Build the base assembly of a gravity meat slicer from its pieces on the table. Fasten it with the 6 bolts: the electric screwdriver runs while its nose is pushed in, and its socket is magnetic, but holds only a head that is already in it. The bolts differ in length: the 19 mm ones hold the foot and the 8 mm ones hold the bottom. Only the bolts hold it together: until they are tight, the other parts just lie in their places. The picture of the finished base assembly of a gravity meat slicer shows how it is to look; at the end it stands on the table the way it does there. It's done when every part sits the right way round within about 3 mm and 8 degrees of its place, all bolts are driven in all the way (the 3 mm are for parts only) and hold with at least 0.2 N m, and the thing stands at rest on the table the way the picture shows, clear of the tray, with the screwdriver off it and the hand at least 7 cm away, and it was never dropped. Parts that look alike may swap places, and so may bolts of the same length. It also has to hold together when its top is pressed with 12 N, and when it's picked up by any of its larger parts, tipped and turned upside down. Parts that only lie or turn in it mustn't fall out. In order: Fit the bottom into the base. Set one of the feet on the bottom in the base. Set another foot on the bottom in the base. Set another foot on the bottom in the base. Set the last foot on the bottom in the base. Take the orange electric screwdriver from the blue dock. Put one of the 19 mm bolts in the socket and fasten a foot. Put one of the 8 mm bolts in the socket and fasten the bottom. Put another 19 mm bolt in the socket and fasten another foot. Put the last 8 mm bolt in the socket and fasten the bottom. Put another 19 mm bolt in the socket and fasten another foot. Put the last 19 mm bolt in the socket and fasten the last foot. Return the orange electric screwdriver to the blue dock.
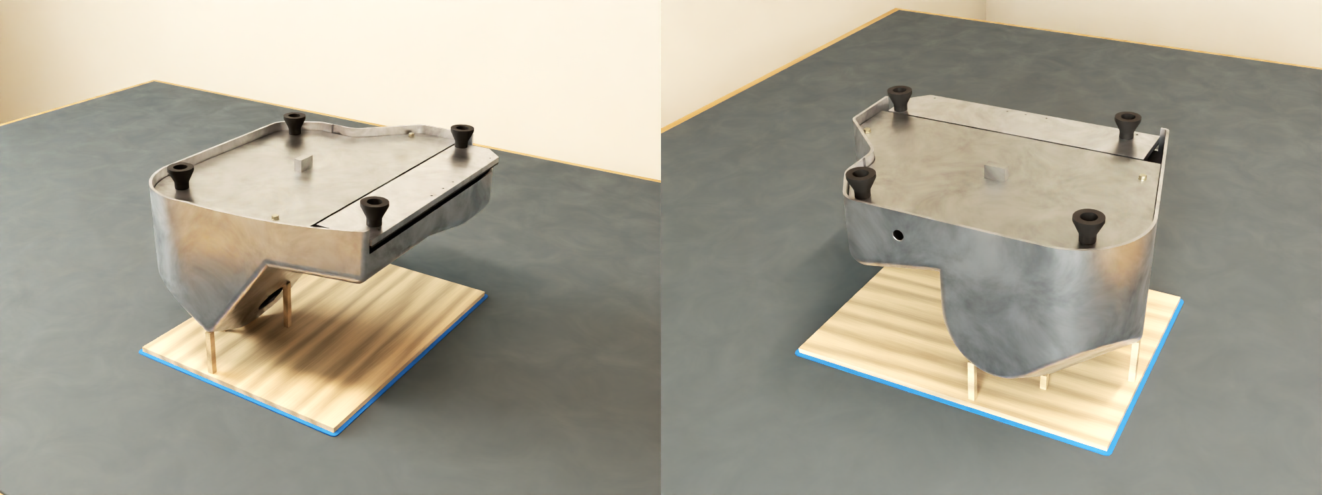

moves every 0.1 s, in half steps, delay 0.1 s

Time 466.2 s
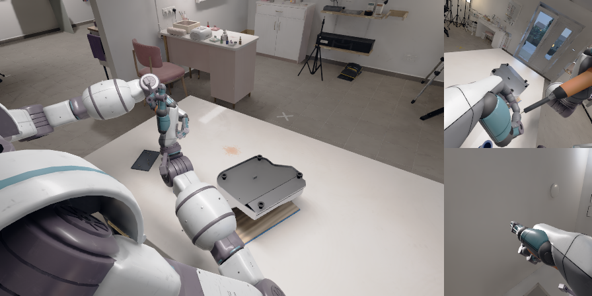C539 R444588416423442526563437546000t584618598i532561594m507560589e526666302 L456647441492554416401484499000t524452633i528433636m509446588e333627441

Lt500507500i499492500
Lm500500503
Lt500502500m500500502
Lm500500502
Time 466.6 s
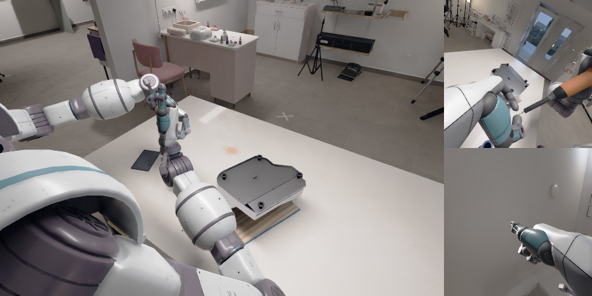C539 R444588416423442526563437546000t584618598i532561594m507560589e526666302 L457647441492554416401484499003t524459633i527425636m509446592e333627441

L500496506
L501490516
L504480530
L504474540
R506500500500502500500 L504480534
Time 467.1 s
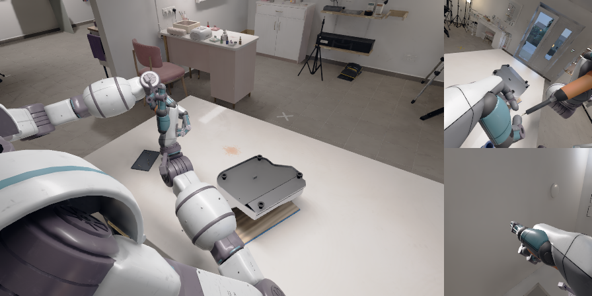C539 R444588416423442526563437546000t584618598i532561594m507560589e526666302 L457645444492554416401484499003t524459633i527425636m509446593e334626442

R516502497498504502500 L507490520500500502500
R528506494494508504500 L514500507500502506500
R540508492493512508500 L528502500500504508500
R555512489491516511500e480522443 L544510497501506512500
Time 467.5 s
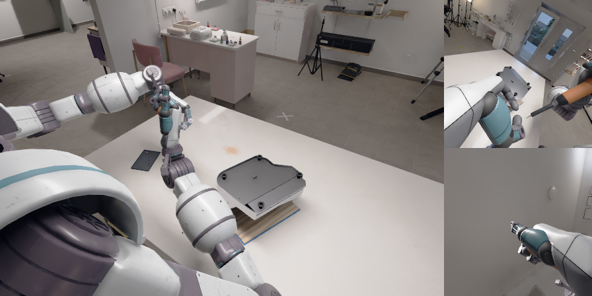C539 R447589416425441530566440545000t584618598i532561594m507560589e525668299 L458642449490554416402482500003t524459633i527425636m509446593e339625444

R569516490487520515500e474524433 L556518495499508516500
R583518489485524517500 L573526487499512520500
R589518486483528517500 L585530483501514524500
R595518484481530517500 L593538476502514528500e625490514
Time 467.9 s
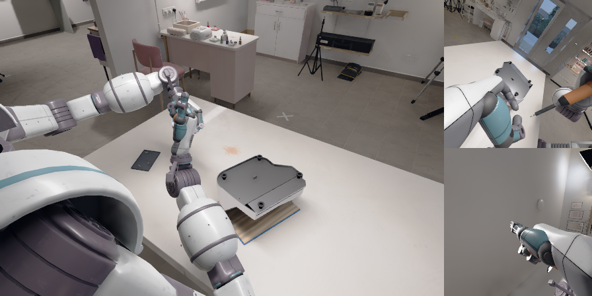C539 R462592415437437545578451540000t584618598i532561594m507560589e520672285 L470646448479551417404471506003t524459633i527425636m509446593e355625448

R595518482481530515500e443526427 L594542472502514528500
R595518484481528513500 L596542470502516528500
R595518484479528511500 L596542470502516528500
R595518486479530509500e439522452 L590542470502514526500
